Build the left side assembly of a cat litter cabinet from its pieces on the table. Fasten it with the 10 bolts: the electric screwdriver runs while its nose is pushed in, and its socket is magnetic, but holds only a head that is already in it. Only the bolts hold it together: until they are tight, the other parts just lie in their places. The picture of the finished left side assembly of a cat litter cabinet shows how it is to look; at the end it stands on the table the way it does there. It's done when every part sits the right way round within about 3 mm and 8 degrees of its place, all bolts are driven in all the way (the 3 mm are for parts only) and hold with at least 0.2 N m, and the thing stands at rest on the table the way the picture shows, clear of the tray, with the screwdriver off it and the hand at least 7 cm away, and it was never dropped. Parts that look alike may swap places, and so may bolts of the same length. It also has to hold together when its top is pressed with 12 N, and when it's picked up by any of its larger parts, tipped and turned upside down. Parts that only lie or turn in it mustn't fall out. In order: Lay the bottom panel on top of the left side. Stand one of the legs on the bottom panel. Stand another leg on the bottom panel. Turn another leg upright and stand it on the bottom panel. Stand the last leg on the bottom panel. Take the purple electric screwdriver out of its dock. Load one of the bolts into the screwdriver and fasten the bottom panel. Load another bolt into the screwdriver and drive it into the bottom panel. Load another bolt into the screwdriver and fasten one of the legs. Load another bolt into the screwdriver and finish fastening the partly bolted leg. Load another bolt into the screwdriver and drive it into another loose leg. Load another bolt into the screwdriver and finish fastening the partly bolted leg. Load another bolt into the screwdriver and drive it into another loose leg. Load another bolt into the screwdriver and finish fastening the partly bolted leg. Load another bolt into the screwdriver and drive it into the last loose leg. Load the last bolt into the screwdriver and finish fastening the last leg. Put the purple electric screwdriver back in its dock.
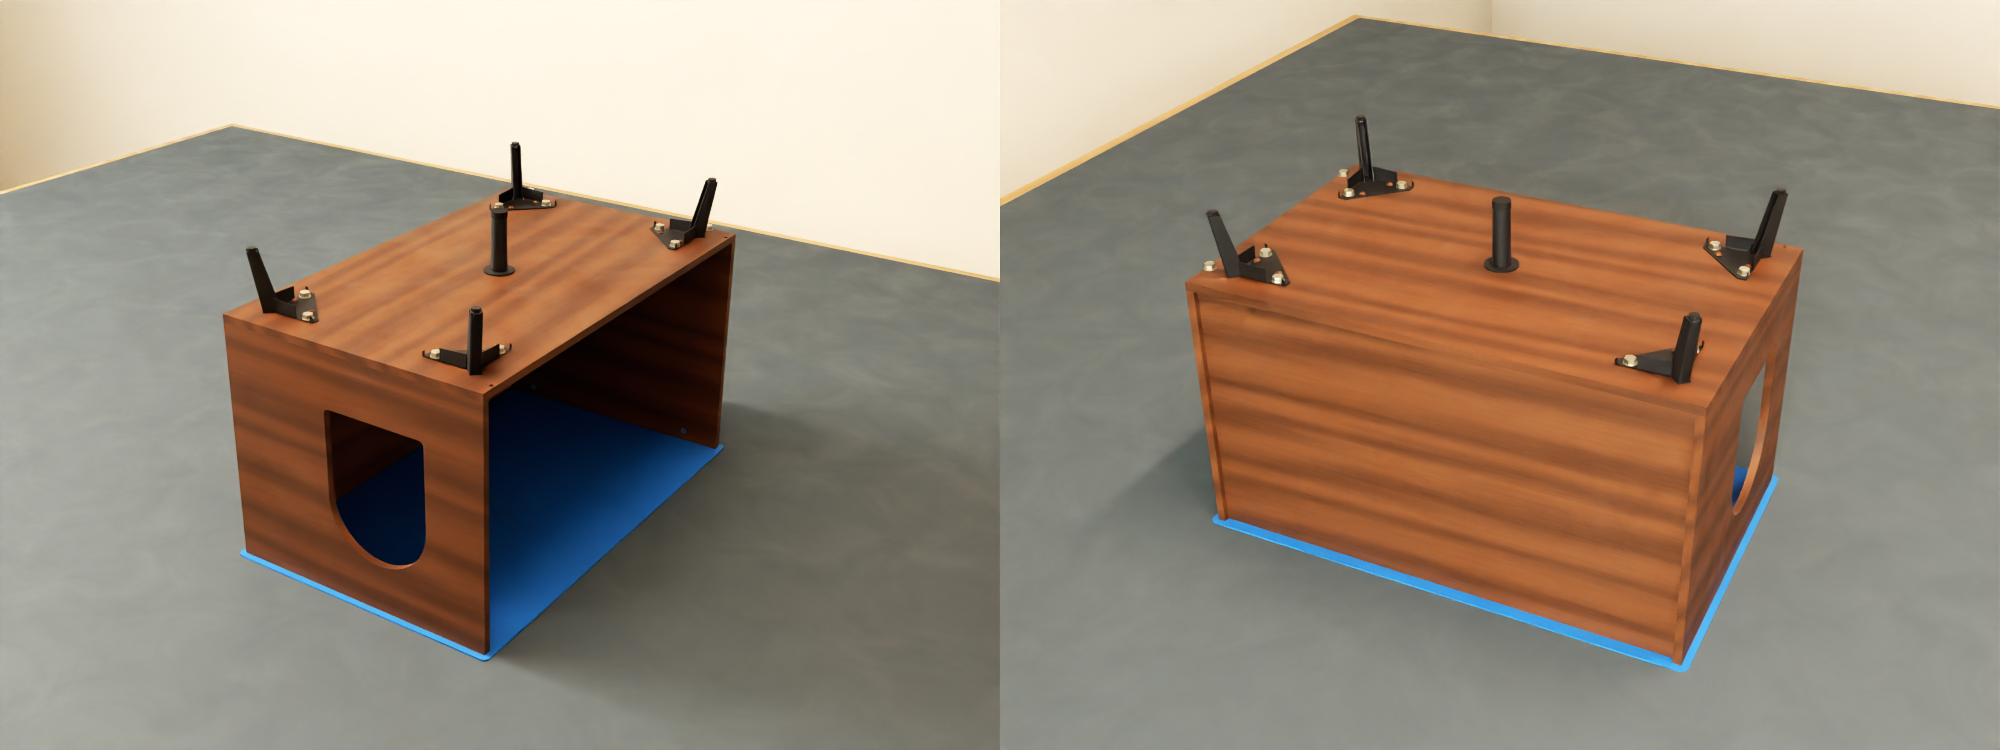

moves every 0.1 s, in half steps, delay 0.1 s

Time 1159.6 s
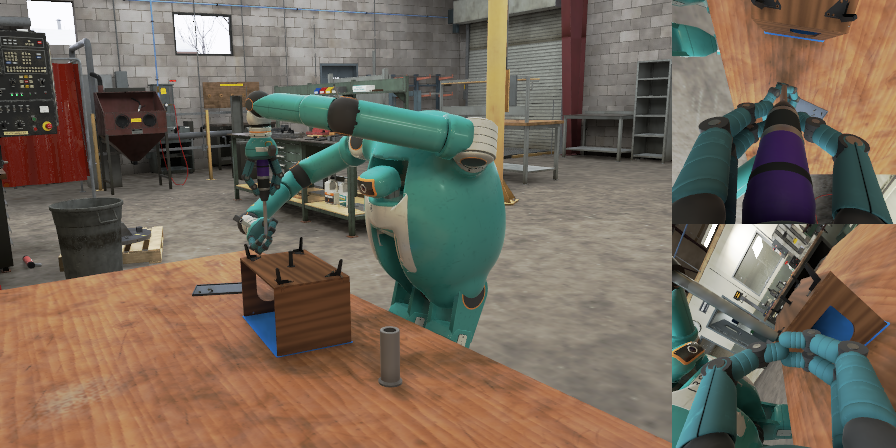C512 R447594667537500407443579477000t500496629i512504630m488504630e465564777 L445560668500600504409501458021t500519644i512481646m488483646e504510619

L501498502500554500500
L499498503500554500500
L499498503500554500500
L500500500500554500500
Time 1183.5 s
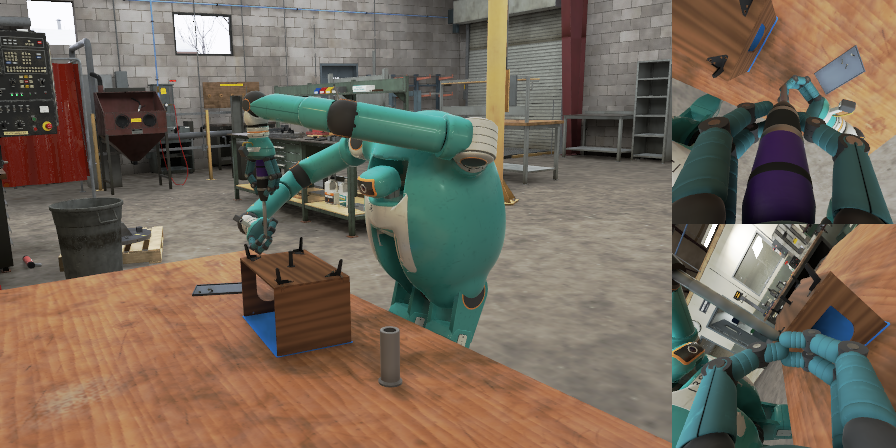C512 R447594667537500407443579477000t500496629i512504630m488504631e465564777 L445560668503600503416501554021t500519644i512481646m488483646e503511622

L500500500500456500500
L499498498500446500500
Rt500501499 L498498497500444500500
L499498498500446500500
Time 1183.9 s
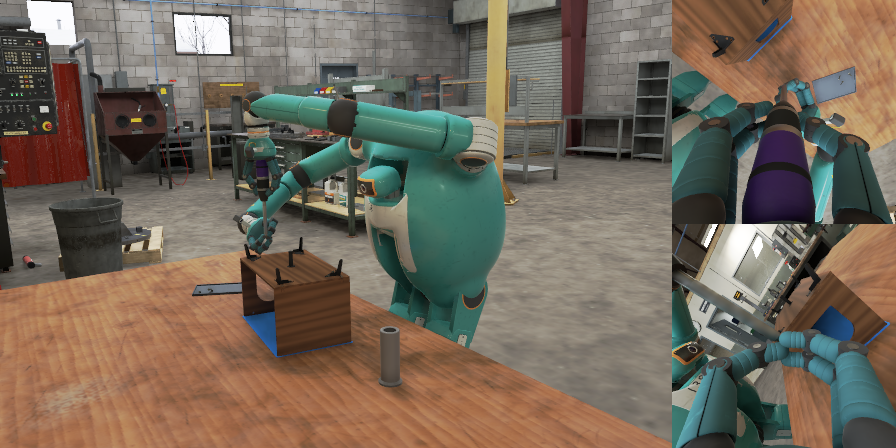C512 R447594667537500407443579477000t500496629i512504630m488504631e465564777 L445560668503600504403502525021t500519644i512481646m488483646e503511621

L501500497500446500500
Rt500502499 L502498499500446500500
L501498502500446500500e500504493
L499498503500446500500
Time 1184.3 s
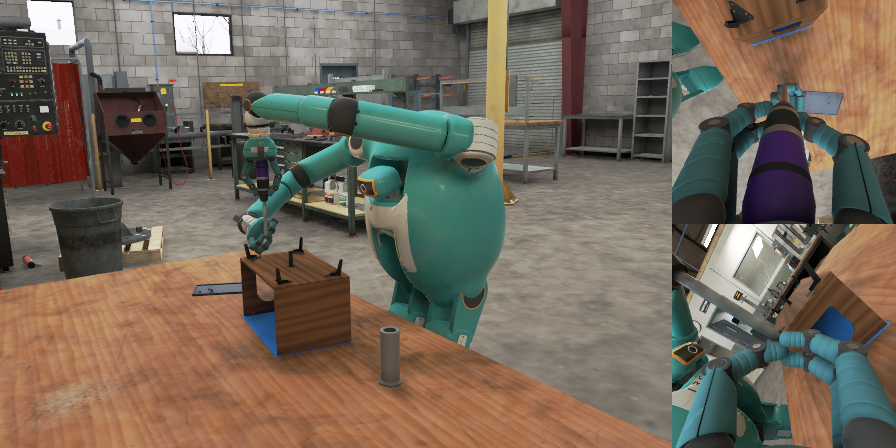C512 R447594667537500407443579477000t500496629i512504631m488504631e465564777 L445560667501600504401502485021t500519644i512481646m488483646e503510620

L498500501500444500500
Rt500504498i500496498m500496498 L499498498500444500500
L501500497500446500500
L501500497500446500500
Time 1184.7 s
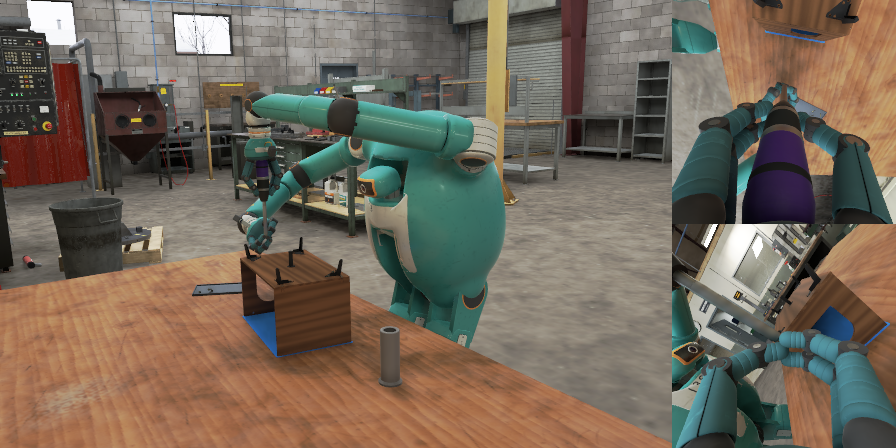C512 R447594667537500407443579477000t500496629i512504631m488503630e465564777 L445560667499600504415502447021t500519644i512481646m488483646e503510619

Rt500502499i500498499m500497499 L502498499500446500500
L501498502500446500500
L501498502500446500500
Rm500497498 L501498502500446500500
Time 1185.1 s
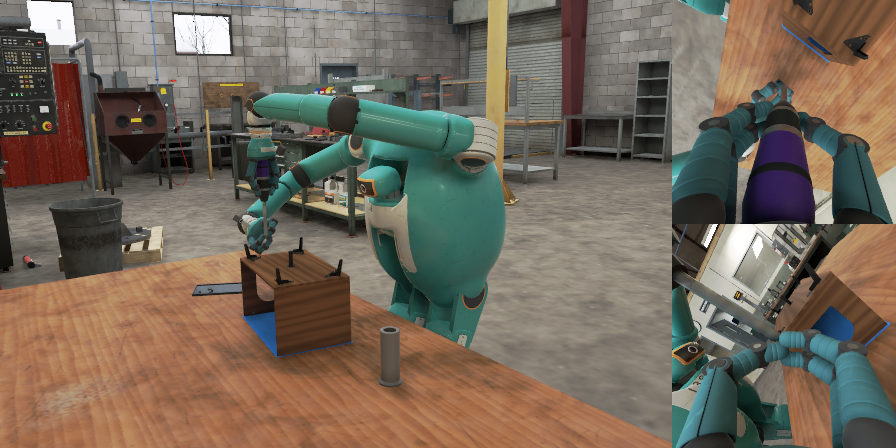C512 R447594667537500407443579477000t500496629i512504631m488503631e465564777 L445560667498600504443502418021t500519644i512481646m488483646e504509618

L502498499500450500500
L502500499500470500500
hold
Ri500497498 L500498500
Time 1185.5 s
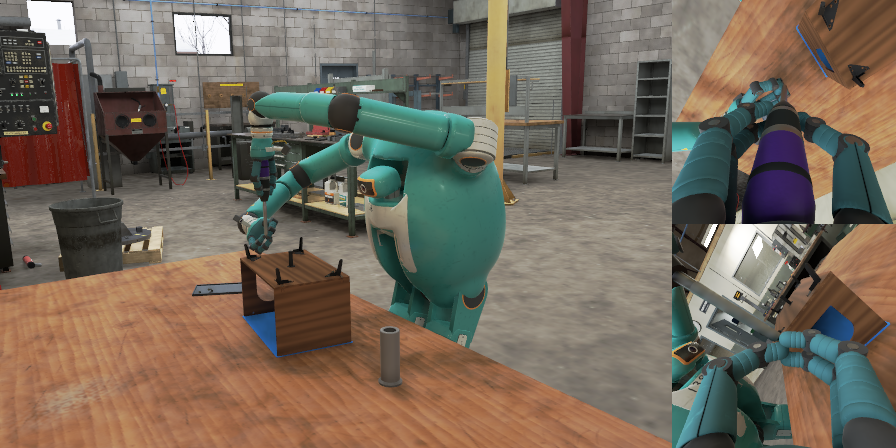C512 R447594667537500407443579477000t500496629i512504631m488503631e465564777 L445560667497600503469501405021t500519644i512481646m488483646e504508618

L499496498
L500494500
hold
hold
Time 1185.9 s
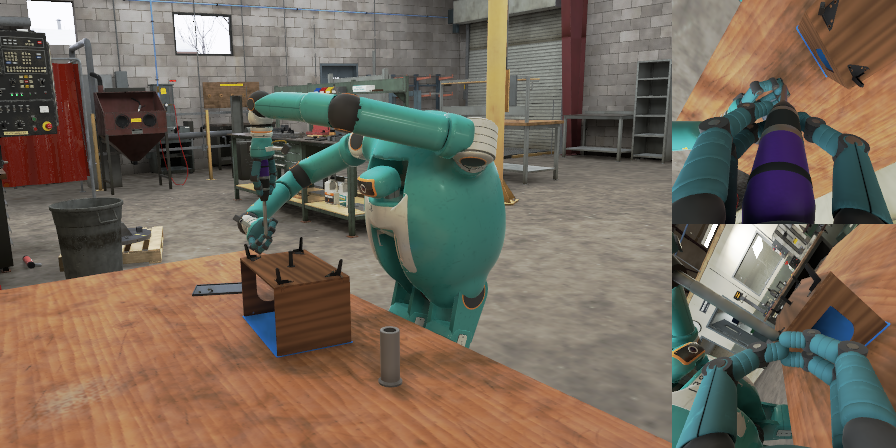C512 R447594667537500407443579477000t500496629i512504631m488503631e465564777 L445560667497600503469502405021t500519644i512481646m488483646e504508618

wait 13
L500494500
L500488500
L497482502
L491482504
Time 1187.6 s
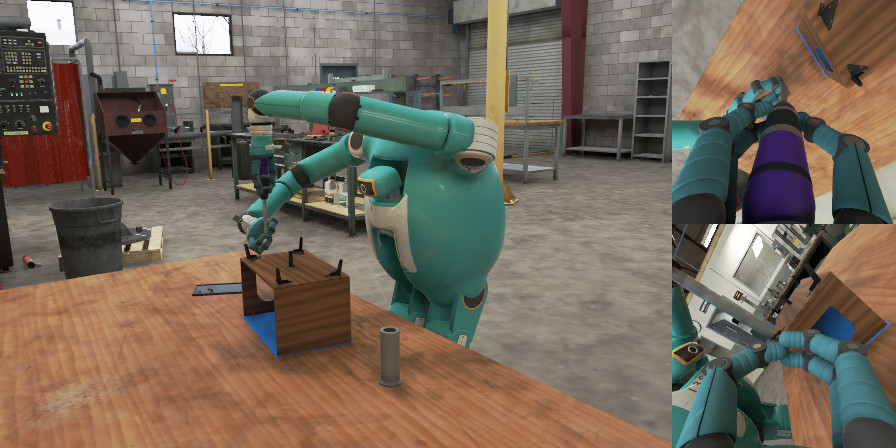C512 R447594667537500407443579477000t500496629i512504631m488503631e465564777 L445558667497600503469502405021t500519644i512481646m488483646e504507618

L489486505
hold
hold
hold
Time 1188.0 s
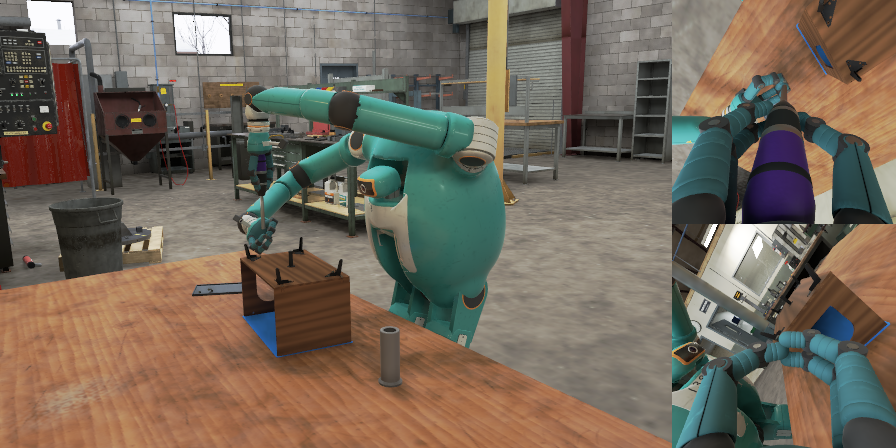C512 R447594667537500407443579477000t500496629i512504631m488503631e465564777 L443556668497600503468502405021t500519644i512481646m488483646e504507621

hold
hold
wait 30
R499500506
R491500520501500502500
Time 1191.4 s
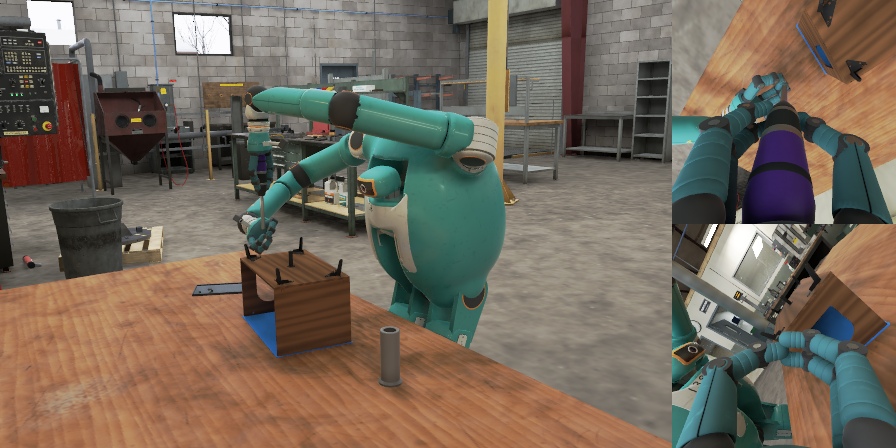C512 R447594667537500407443579477000t500496629i512504631m488503631e465564777 L443556668497600503469502405021t500519644i512481646m488483646e504507621

R482502535503500508500
R472506549506500520500
R463510550514500536500e507468522
R458516539522498555500
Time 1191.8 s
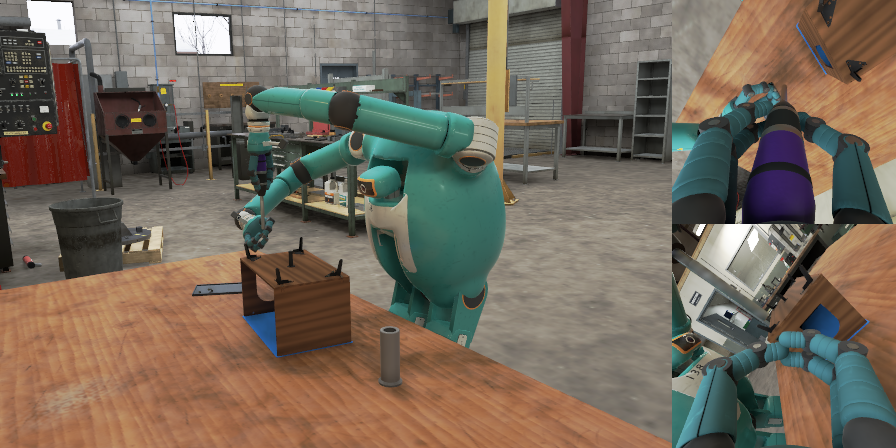C512 R442595676536507407435573480000t500496629i512504631m488503631e466560780 L443556668497600503469502405021t500519644i512481646m488483646e504507621

R456522528527494568500e498468511
R455524519530488571500
R454524518531484570500 L500498500
R454522518533480569500
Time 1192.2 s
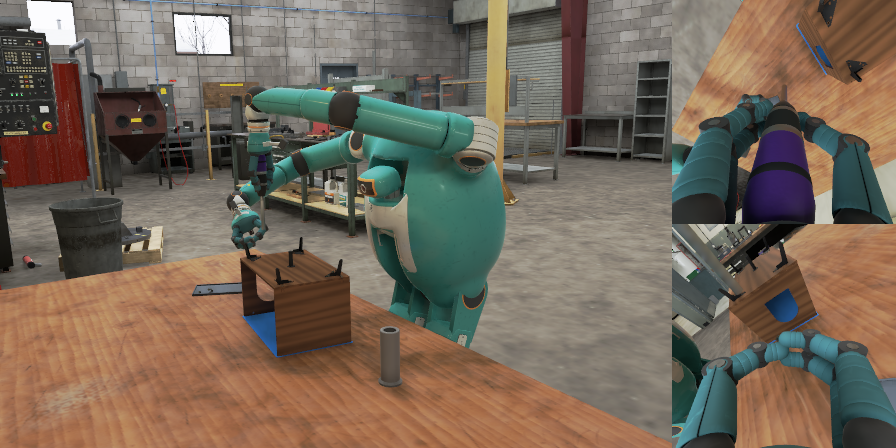C512 R432601682530541414408537486000t500496629i512504631m488503631e465553782 L443557668497600503469502405021t500519644i512481646m488483646e504507621

R455526519535474565500
R455526519538468561500t500503498
R454526518538466559500m500496498
R455526519541462557500t500504498i500497498
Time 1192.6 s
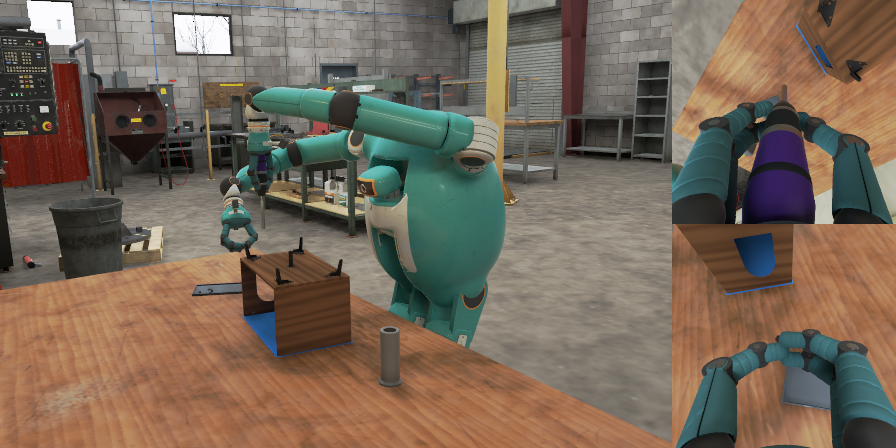C512 R422607686518573434405496470000t500496629i512503630m488503631e460545779 L443556668497600503469502405021t500519644i512481646m488483646e504507621

R457526518544458553500t500504497
R457528518545454547500t500499500i500500499m500500499
R457530518548454541500
R456530517550452537500e466498444
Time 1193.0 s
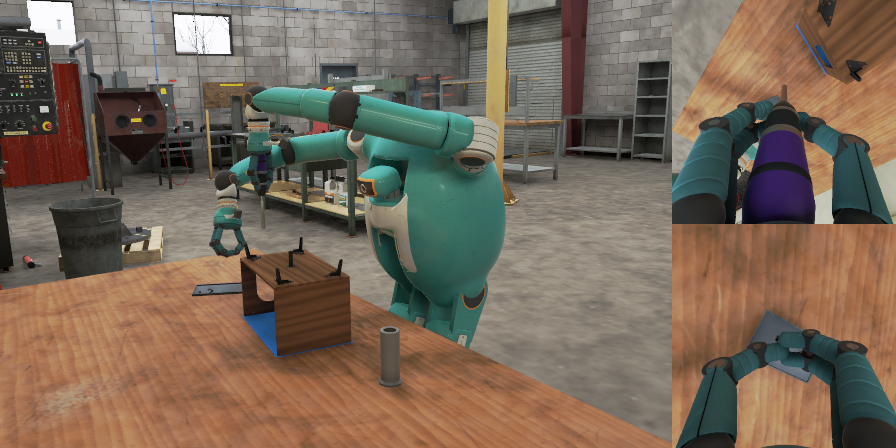C512 R413614691503593464425479437000t500496629i512503630m488504631e454542772 L443556668497600503469501405021t500519644i512481646m488483646e504507621

R461528513546456530500t500503498i500498499m500498498e470492446
R477526508529472519500i500497499m500497498e477486460
R492526503515486509500e482474469
R495524503509492503500i500498499e482456469
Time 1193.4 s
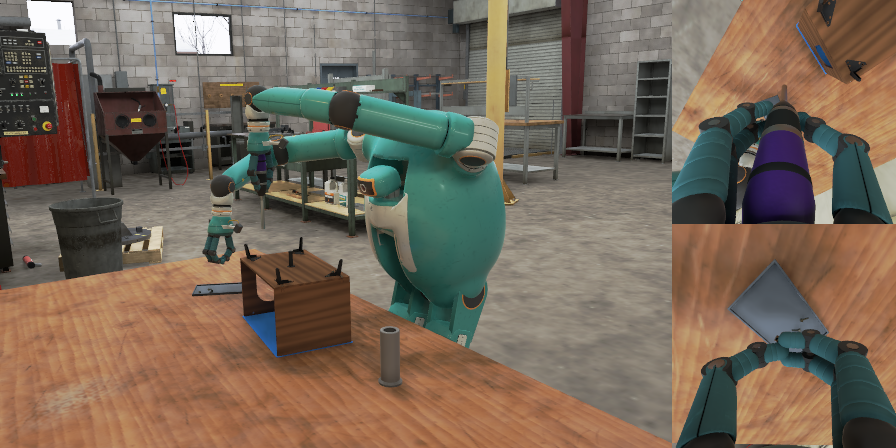C512 R406620694491599490448487416000t500496629i512503630m488504630e448541762 L443557668497600503469502405021t500519644i512481646m488483646e504506622

R494520499508492505500t500502499m500498499e480442458
R495526503509492503500e479438449
R493536504507494503500e484466458
R496554505
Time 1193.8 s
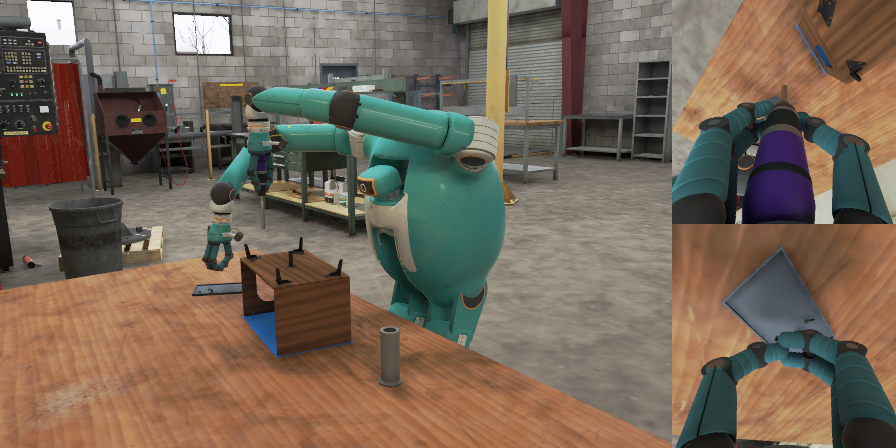C512 R404625694489599495454491412000t500496629i512503630m488503630e444530753 L443556668497600503469502405021t500519644i512481646m488483646e504506622

R502556506
R501544502
R500530500
R503524501i500499499
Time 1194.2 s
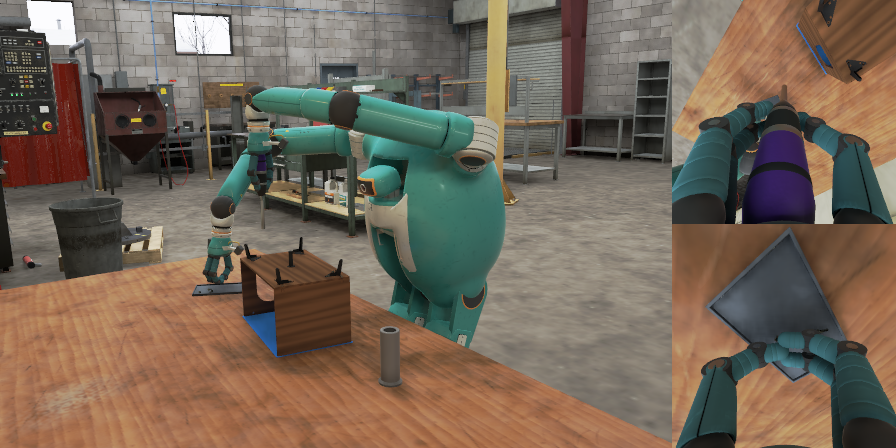C512 R404636695489599496454491412000t500496629i512503630m488504630e443533749 L443556668497600503469501405021t500519644i512481646m488483646e504506622

R501514502t500499500i500501500m500501500
Rt500493500i500507500m500506500
Rt500488502i500512501m500511501
Rt500489502i500511501m500510501
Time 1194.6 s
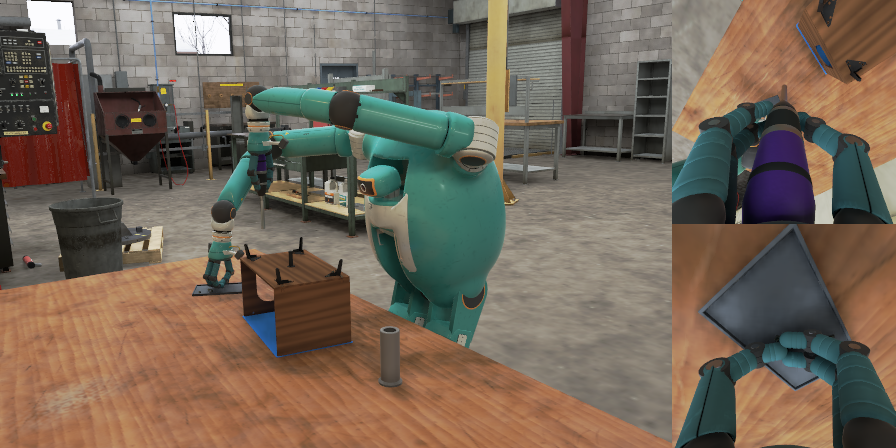C512 R404638695489599496454491412000t500492629i512506630m488507630e442535748 L443556668497600503469502405021t500519644i512481646m488483646e504506622

Rt500493500m500507500
hold
R500500500
Rt500499500
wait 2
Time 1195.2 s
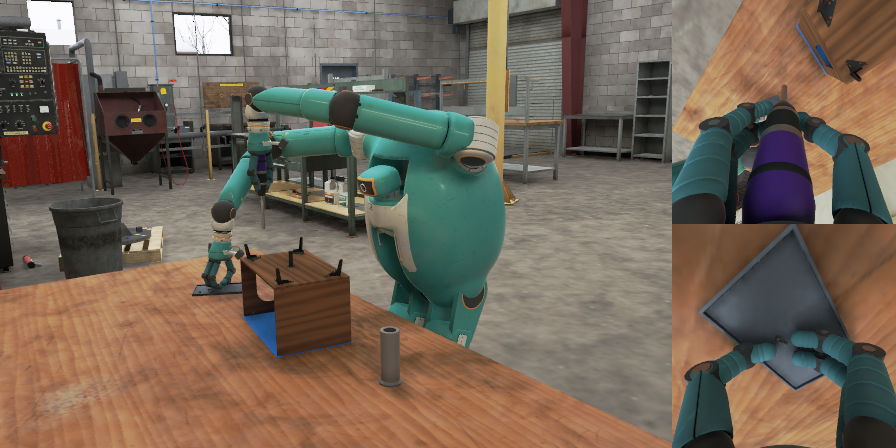C512 R404638695489599496454491412015t500483629i512515631m488515630e442535748 L443556668497600503469502405021t500519644i512481646m488483646e504506622

Rt500499501
R500500500
R500490500
R500476500t500501500i500499500m500499500
R499454498t500502499i500498499
R499436496t500504498i500497499m500497499e502458511
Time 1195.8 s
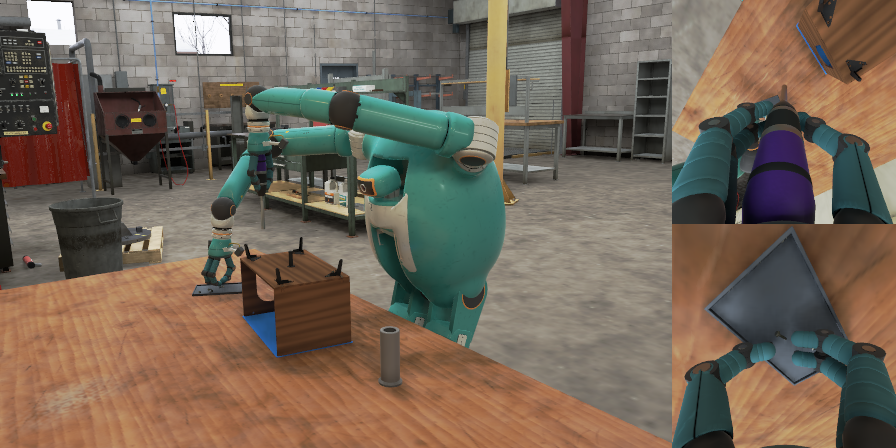C512 R404635695489599496454491412015t500483630i512515631m488515630e443534749 L443556668497600503469502405021t500519644i512481646m488483646e504507622

R501428497t500505497i500496498m500497498
R502428499t500504499m500497499
R498440501501502502500t500503499e509478521
R498468504t500502500i500498500m500498500
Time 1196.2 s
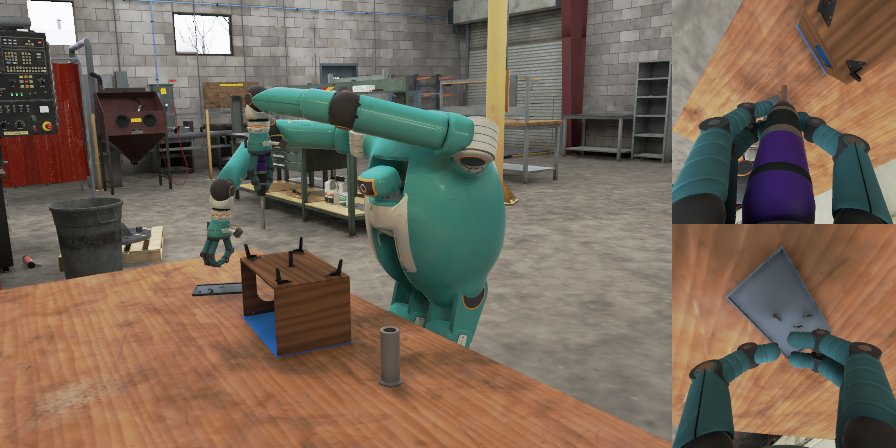C512 R404619694488599496454491412007t500488627i512511629m488512629e444525752 L443556668497600503469502405021t500519644i512481646m488483646e504507621

R499492503t500502500i500498500m500498500
Rt500502500i500498500m500498500
Rt500498502i500502502m500501502
Ri500502502
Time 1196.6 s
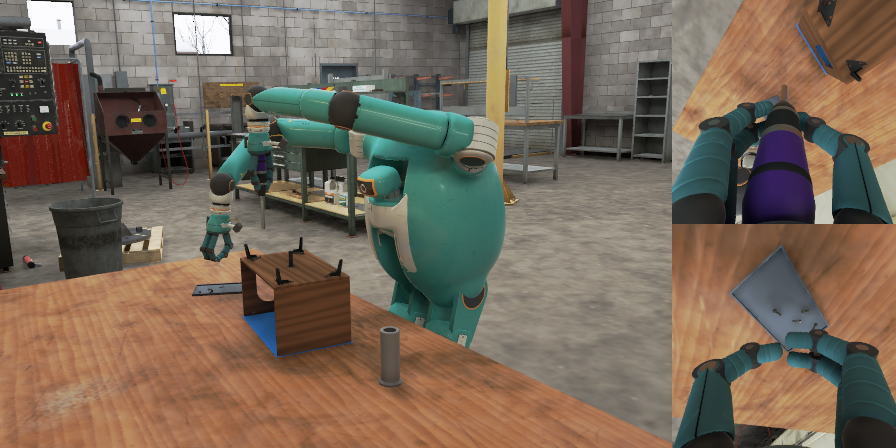C512 R404617695488599497453491412003t500490628i512510629m488510629e444524754 L443556668497600503469502405021t500519644i512481646m488483646e504507621

hold
hold
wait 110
R501502502500504500500
R501506502500514500500
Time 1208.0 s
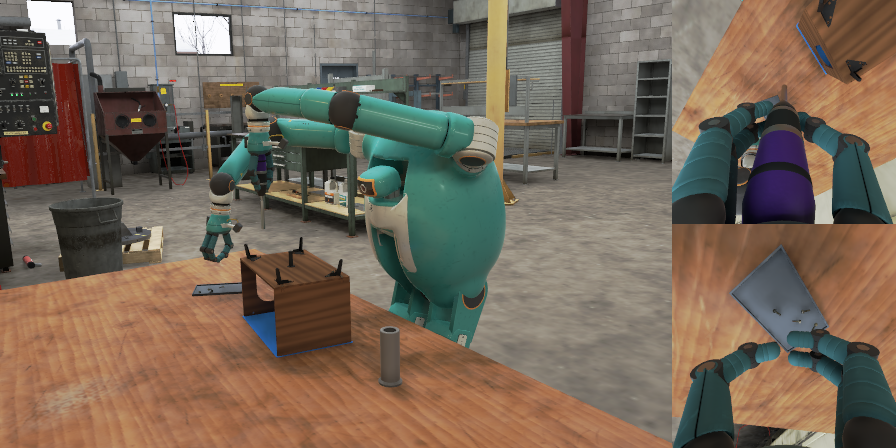C512 R404617695488599497453491412007t500488629i512511631m488511631e444524754 L443556668497600503469502405021t500519644i512481646m488483646e504507621

R502516503499522503500
R502532503498526504500
R504548502498524504500
R501554502499514503500
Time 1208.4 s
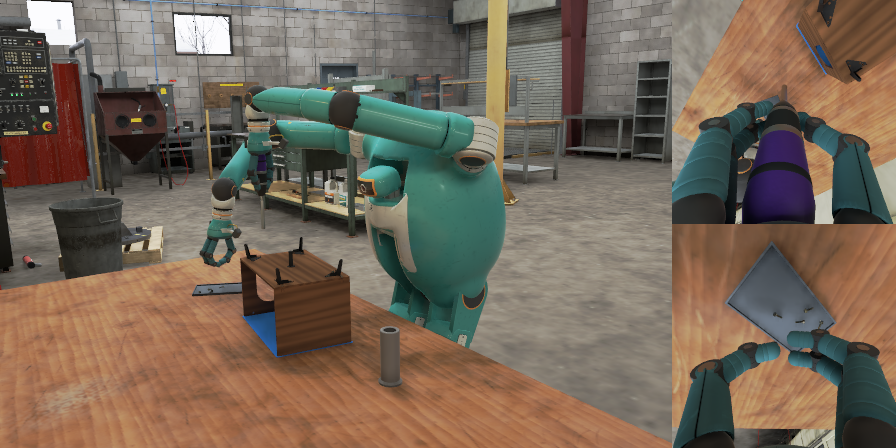C512 R404622695486599498440490421007t500488629i512511631m488511631e444526753 L443556668497600503469502405021t500519644i512481646m488483646e504507621

R501552502
R500542500
R500530500500500500500
hold
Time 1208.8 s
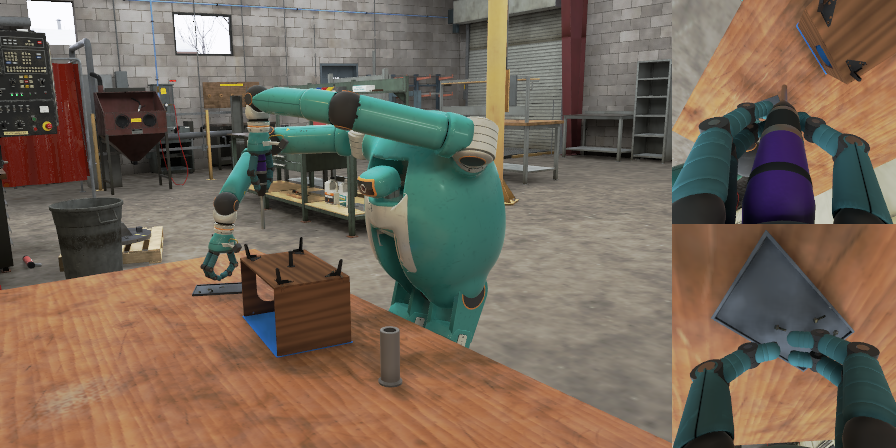C512 R404632695485599498437489423007t500488629i512511631m488511631e443532751 L443556668497600503469502405021t500519644i512481646m488483646e504507621

hold
hold
R500500500
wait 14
Lm500521490
hold
R498508501500496500500
R497516499500492500500
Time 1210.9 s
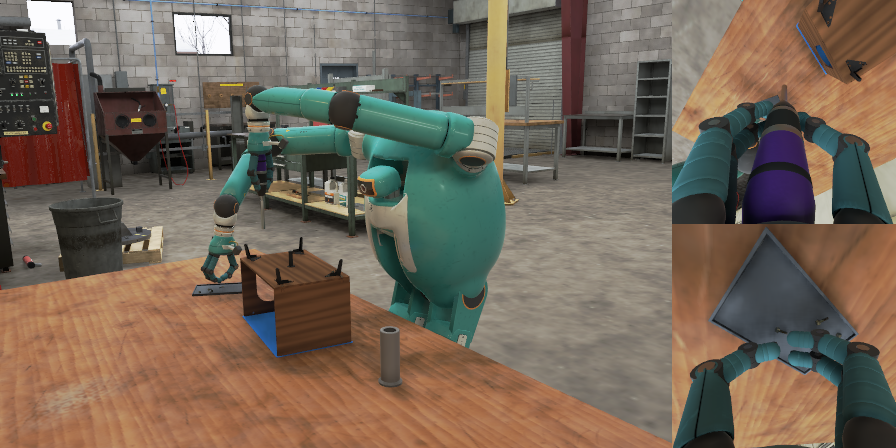C512 R404634695485599498437489423007t500488629i512511631m488511631e443533750 L443556668497600503469502405021t500519644i512481646m488483646e504507621

R497520499
R499518498
R500514500500498500500
R501512502
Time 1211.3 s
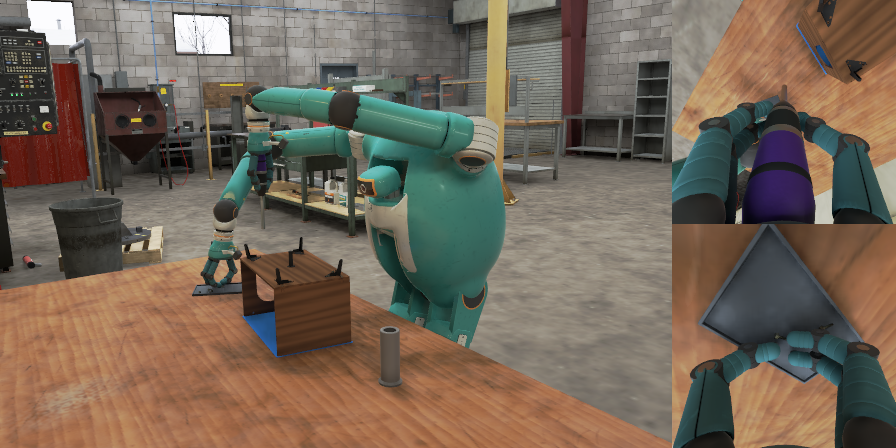C512 R404637695485599498440489421007t500488629i512511631m488511631e443535749 L443556668497600503469502405021t500519644i512481646m488483646e504507621

R500508500
hold
hold
hold
Rt500499501i500501500
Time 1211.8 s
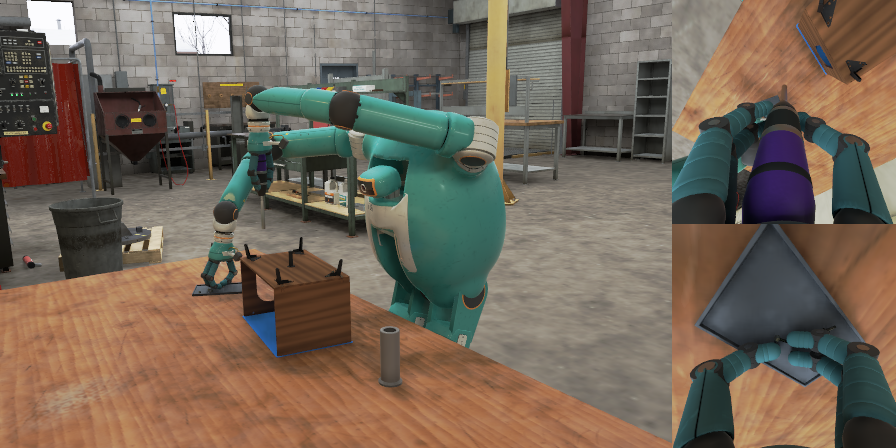C512 R404638695485599498440489421006t500488629i512511630m488511631e443536749 L443556668497600503469502405021t500519644i512481646m488483646e504507621

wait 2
Rt500499502
hold
Rt500500501m500499500
Rt500502499i500498499m500498498
Rt500503498i500497498m500496498
Rt500504498i500496498m500496498
hold
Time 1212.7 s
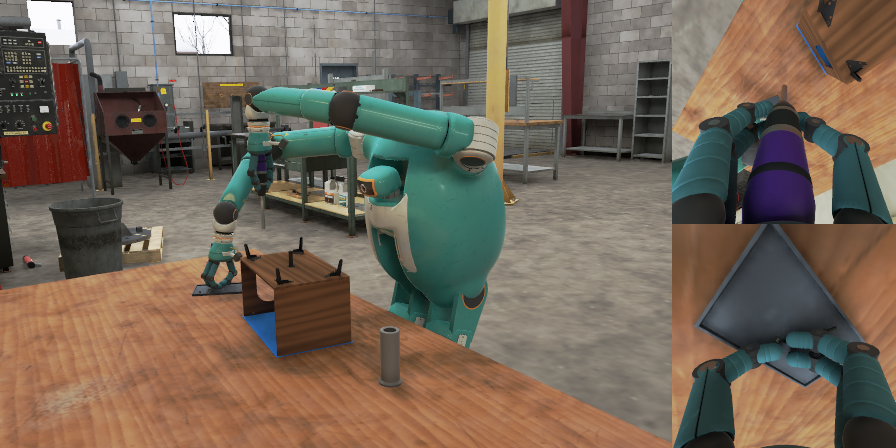C512 R404639695485599498440490421002t500490627i512510629m488509629e442536748 L443556668497600503469502405021t500519644i512481646m488483646e504507621

Ri500498500
Rt500502500i500498500m500498500
hold
R500498500t500502500i500498500m500498500
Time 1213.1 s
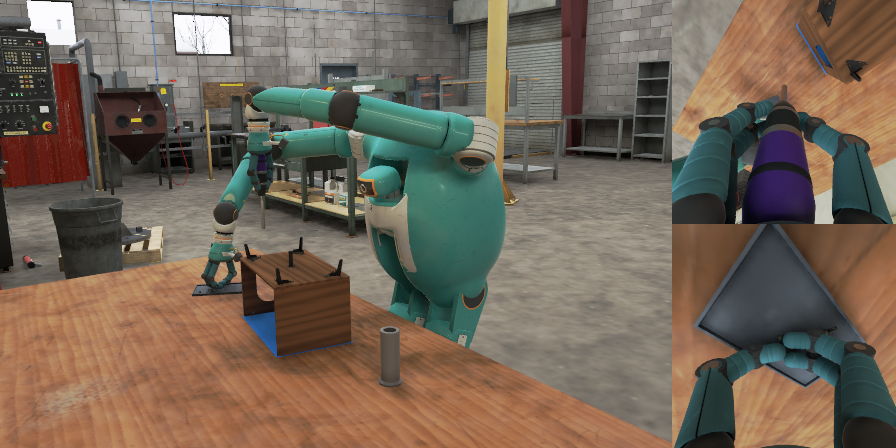C512 R404639695485599498440489421000t500493627i512507629m488506629e442536749 L443556668497600503469502405021t500519644i512481646m488483646e504507621

R500494500t500502500i500498500m500498500
R500490500
R500486500t500502500i500498500m500498500
R500484500t500500501i500499500m500499500
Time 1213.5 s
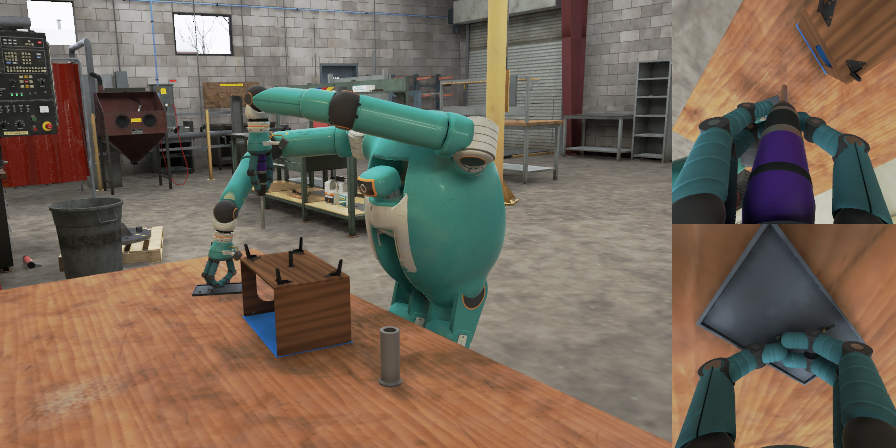C512 R404637695485599498440489421000t500495627i512506629m488505629e443536749 L443556668497600503469502405021t500519644i512481646m488483646e504506621

R501482502
R501482502t500501500i500499500m500499500
hold
hold
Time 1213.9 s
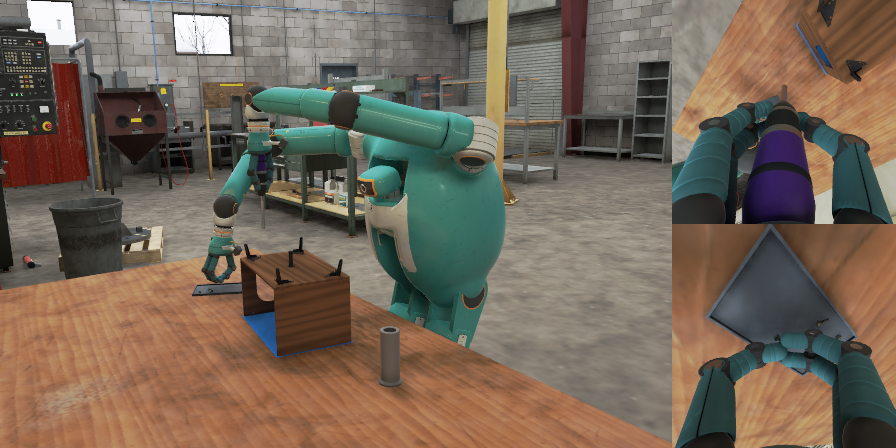C512 R404634695485599498440489421000t500495628i512505629m488505630e443534750 L443556668497600503469502405021t500519644i512481646m488483646e504507621

hold
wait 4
R500496500
R500482500
R502466499497502499500
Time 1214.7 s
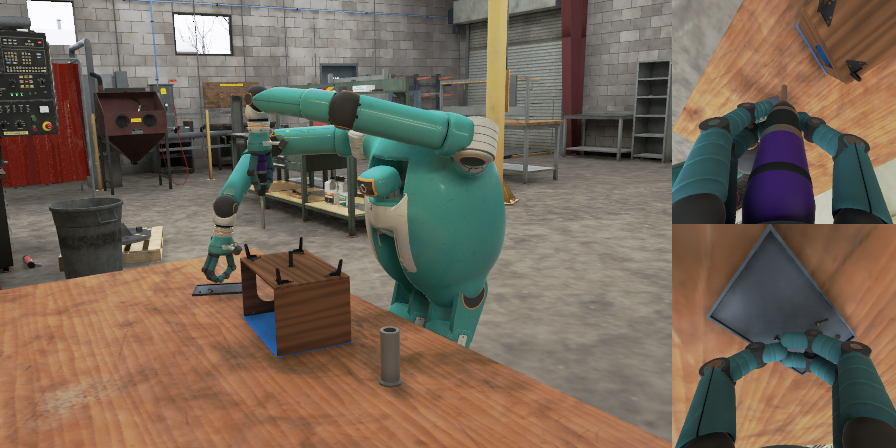C512 R404634695485599498440489421000t500495628i512505629m488505630e443533750 L443556668497600503469502405021t500519644i512481646m488483646e504507621

R506446498493506497500
R514434496486512493500
R523430485469526485500
R537440476456538476500
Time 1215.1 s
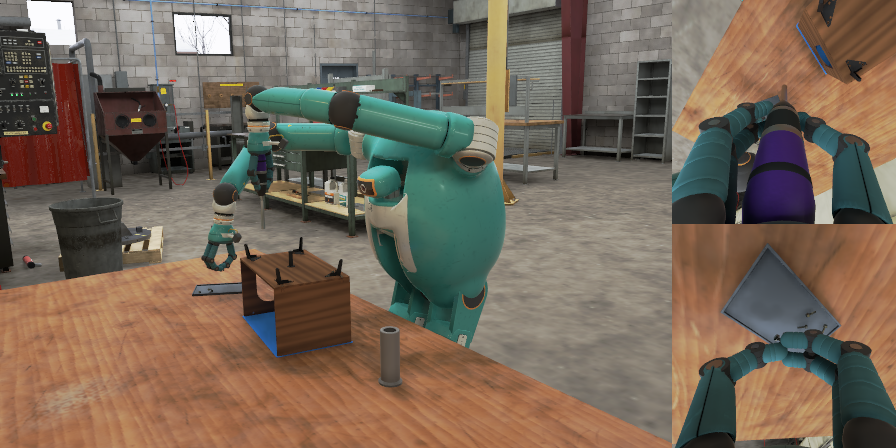C512 R405623695487599493436486424000t500495628i512505629m488505630e445528755 L443556668497600503469502405021t500519644i512481646m488483646e504507621

R547454474449544466500
R551466472447546458500
R553472468446546454500
R555472467449544447500
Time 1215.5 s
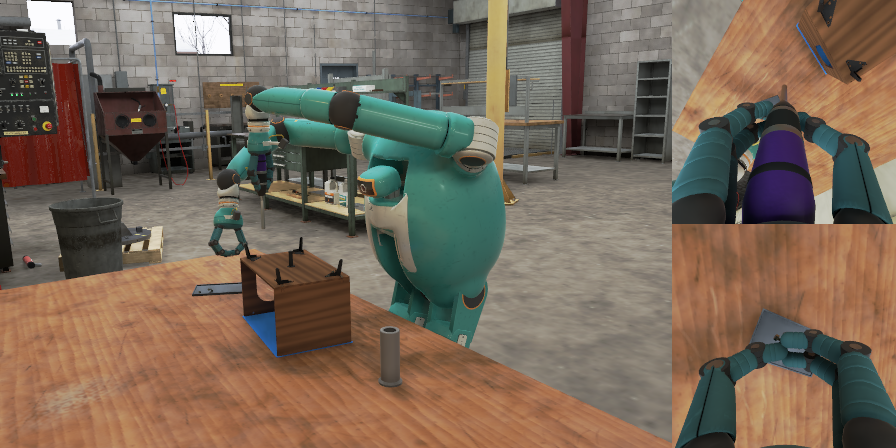C512 R415612688502592461413482454000t500495628i512505629m488505630e451525767 L443556668497600503469502405021t500519644i512481646m488483646e504507621

R553472468451540443500
R550472467454536440500
R552474466456532433500e520562527
R552474466459526429500i500499500m500498499e525584527
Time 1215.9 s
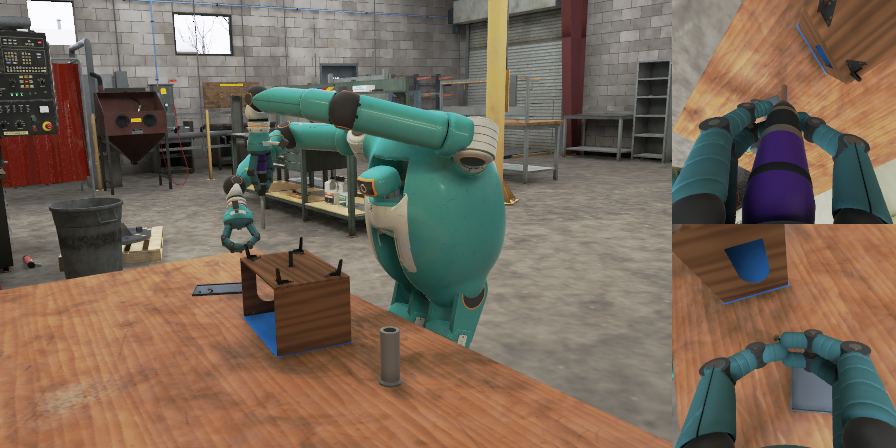C512 R427605680518568429402510485000t500495628i512505629m488505630e456530775 L443556668497600503469502405021t500519644i512481646m488483646e504507621

R551474469460520428500t500502499i500498500e527596520
R551474469462514427500m500497499e529602512
R550478470465508427500t500503499i500498499
R546482472471504433500i500498499m500497499
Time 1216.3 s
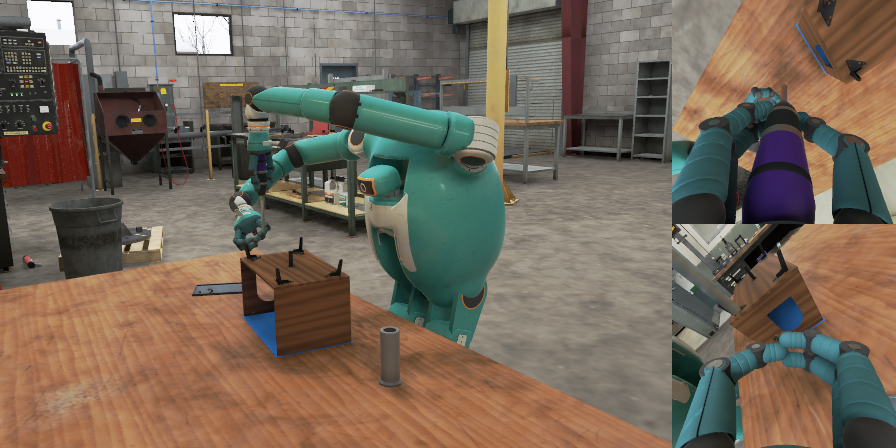C512 R438598673531531410417556490000t500495628i512504630m488504630e461548779 L443556668497600503469502405021t500519644i512481646m488483646e505506622

R536484474478500448500
R527490483484498465500t500503498m500497498
R515494490491498482500i500497499
hold
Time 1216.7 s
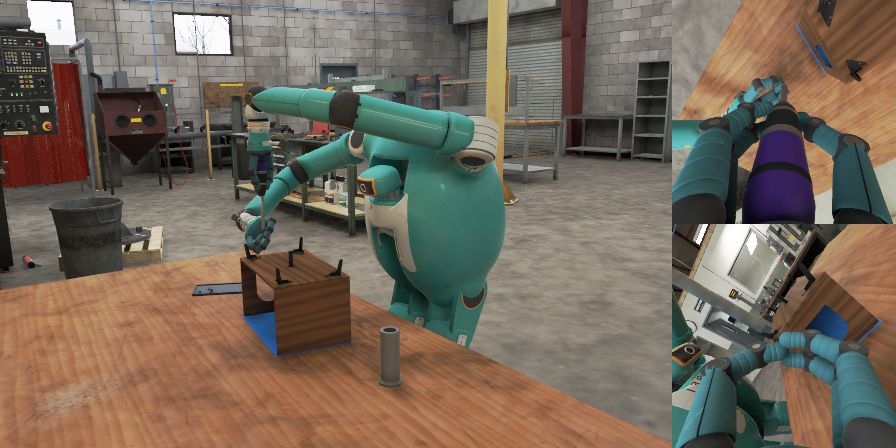C512 R446594668537502407444581479000t500496628i512504630m488504630e464561777 L443556668497600503469502405021t500519644i512481646m488483646e504506622

hold
Ri500498499m500497499
hold
hold
Rt500503499
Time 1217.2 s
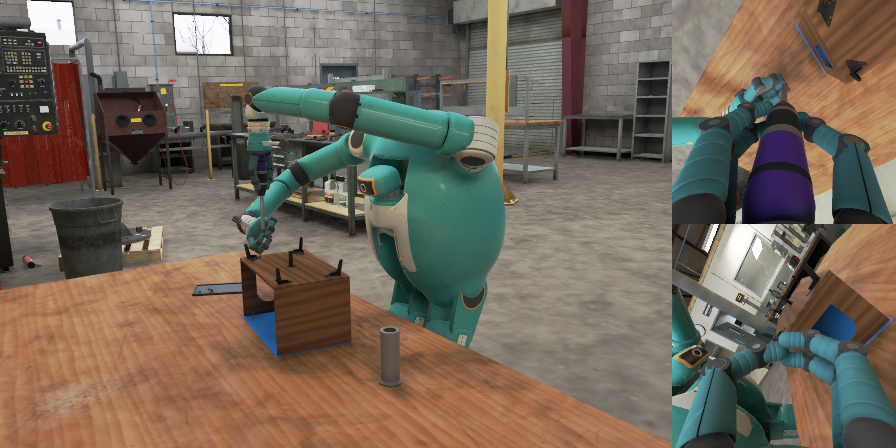C512 R446594668537499407447582478000t500496628i512503630m488504630e464562777 L443556668497600503469502405021t500519644i512481646m488483646e504506622

Lm500521491
hold
Rt500502499
hold
hold
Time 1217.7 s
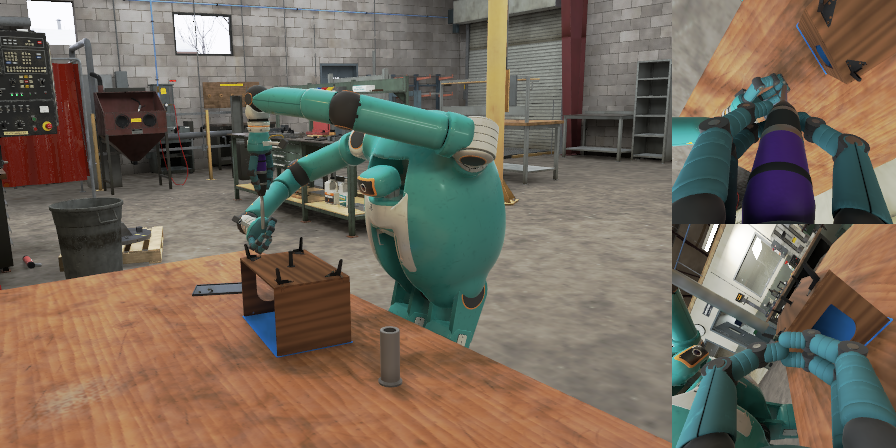C512 R447594668537499407447582478000t500496629i512503630m488504630e464562777 L443556668497600503469502405021t500519644i512481646m488483646e504506622

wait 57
L503498501
L506502498
L508504497
L505506497
L504504499
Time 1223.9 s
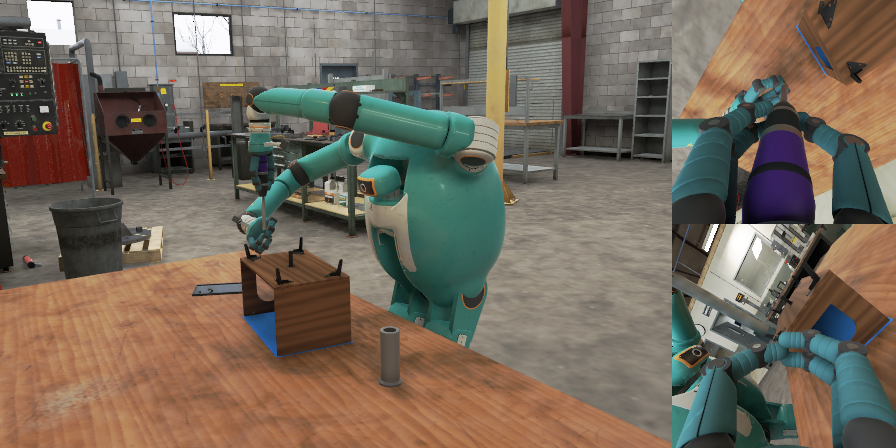C512 R447594668537499407447582478000t500496629i512503630m488504630e464562777 L444557668497600503469502405021t500519644i512481646m488483646e504507620

L503504501
hold
hold
L500498500
